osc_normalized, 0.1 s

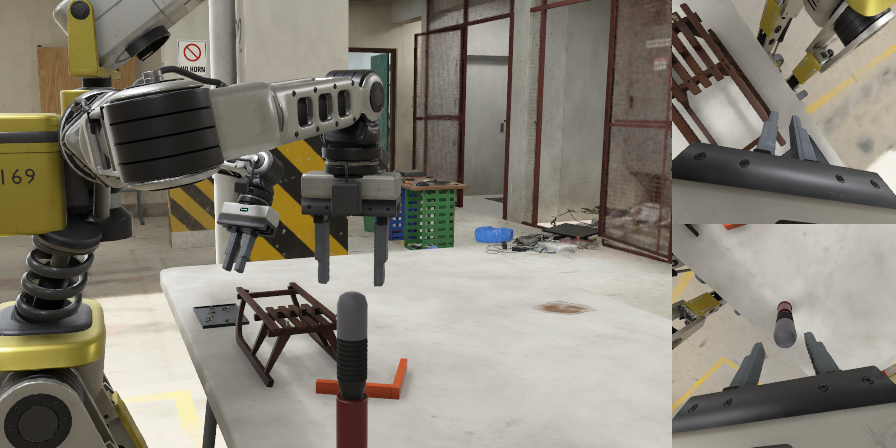R 312 -345 249, 0 0 -100, 87 -50 0, 56. L 276 213 145, -39 -34 -86, -69 73 2, 17. Base. Camera 22 -1134 447, 32 93 -16, 95 -32 0

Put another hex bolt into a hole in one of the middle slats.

[0.000, 0.000, 0.000, 0.000, 0.000, 0.000, -0.02, -0.010, 0.083, -0.007, -0.054, 0.053, -0.083, 0.69, 0.000, 0.000, 0.000]
